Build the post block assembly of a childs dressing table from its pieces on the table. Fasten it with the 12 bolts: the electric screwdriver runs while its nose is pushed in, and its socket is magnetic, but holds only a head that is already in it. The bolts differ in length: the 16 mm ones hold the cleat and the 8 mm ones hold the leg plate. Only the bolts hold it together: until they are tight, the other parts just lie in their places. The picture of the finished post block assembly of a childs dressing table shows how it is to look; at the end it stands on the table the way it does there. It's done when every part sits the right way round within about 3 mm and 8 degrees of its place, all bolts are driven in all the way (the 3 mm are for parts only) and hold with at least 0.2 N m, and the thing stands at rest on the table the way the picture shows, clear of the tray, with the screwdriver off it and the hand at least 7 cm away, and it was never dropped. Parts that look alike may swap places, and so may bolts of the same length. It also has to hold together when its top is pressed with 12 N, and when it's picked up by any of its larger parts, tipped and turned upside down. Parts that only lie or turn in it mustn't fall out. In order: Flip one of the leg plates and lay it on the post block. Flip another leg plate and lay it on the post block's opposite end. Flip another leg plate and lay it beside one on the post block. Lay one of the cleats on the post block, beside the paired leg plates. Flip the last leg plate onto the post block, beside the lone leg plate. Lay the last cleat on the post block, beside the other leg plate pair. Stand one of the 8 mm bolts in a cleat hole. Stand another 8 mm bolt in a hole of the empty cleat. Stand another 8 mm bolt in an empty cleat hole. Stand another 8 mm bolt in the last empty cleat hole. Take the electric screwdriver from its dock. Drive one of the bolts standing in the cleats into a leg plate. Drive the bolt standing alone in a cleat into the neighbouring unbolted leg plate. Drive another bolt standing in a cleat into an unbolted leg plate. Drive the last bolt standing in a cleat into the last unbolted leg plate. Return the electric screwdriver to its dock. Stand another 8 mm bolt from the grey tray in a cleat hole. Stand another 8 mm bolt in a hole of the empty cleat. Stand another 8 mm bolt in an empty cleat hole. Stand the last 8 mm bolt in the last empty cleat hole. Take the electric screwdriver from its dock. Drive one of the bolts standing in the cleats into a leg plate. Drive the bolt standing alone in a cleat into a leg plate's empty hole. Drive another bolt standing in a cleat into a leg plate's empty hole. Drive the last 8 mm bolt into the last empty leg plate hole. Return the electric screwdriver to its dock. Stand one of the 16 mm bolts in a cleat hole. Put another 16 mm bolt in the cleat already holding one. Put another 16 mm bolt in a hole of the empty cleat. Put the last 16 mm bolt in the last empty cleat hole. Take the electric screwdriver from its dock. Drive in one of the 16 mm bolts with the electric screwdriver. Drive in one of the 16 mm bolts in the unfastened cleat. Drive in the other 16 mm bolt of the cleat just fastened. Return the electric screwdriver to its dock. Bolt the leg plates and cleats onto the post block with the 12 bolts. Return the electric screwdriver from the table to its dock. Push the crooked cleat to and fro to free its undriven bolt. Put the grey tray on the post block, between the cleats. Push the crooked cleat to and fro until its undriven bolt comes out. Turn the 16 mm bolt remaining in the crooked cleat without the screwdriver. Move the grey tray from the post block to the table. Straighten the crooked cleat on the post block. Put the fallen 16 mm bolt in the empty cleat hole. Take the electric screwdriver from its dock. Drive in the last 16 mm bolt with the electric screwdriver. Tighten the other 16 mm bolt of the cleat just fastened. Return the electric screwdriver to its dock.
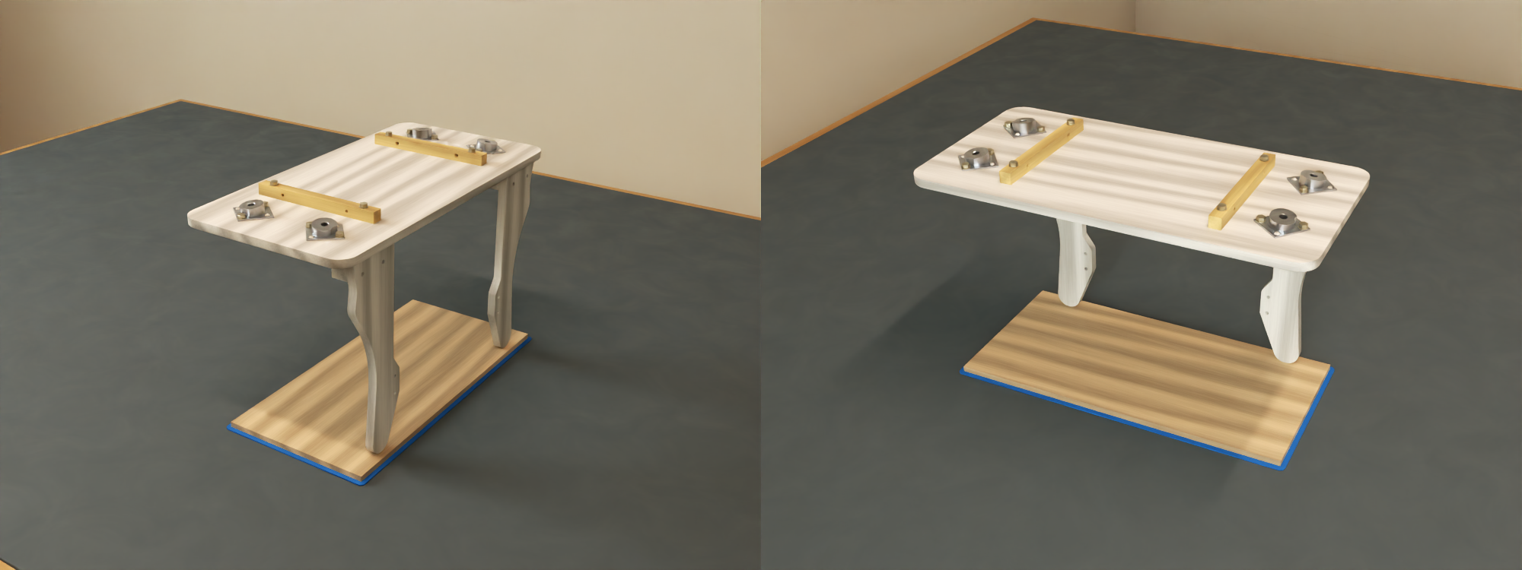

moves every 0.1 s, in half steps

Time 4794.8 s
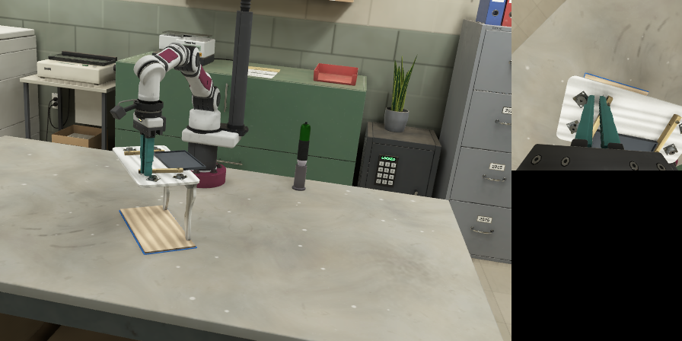C519 R442617576499600501440498580009

R500490500
R500482500
R500478500
R500482500500508500500
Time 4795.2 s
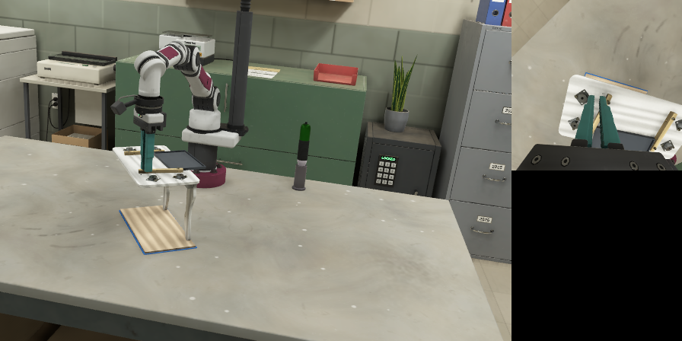C519 R442614576499600501440499580009

R500490500500526500500
R502496499500534500500
R508498494500522500500
R513498490500506500540
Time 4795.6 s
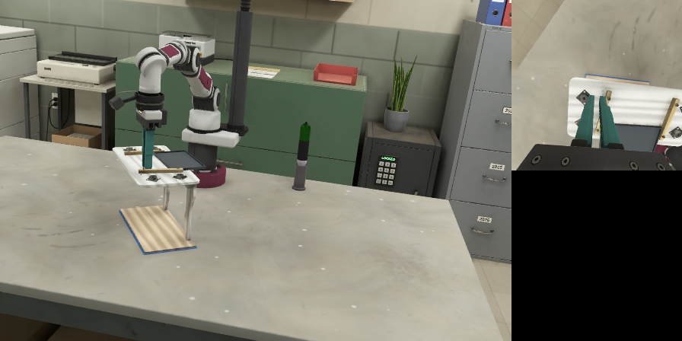C519 R442612576499600501454499589009

R510500493500500500540
R503500498500500500540
R500500500500500500540
R500500500500500500540
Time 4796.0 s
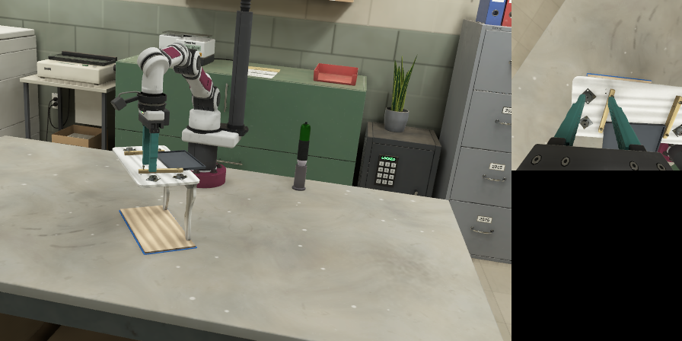C519 R444612575499600501455499589043

R500500500500500500531
hold
hold
R500504500
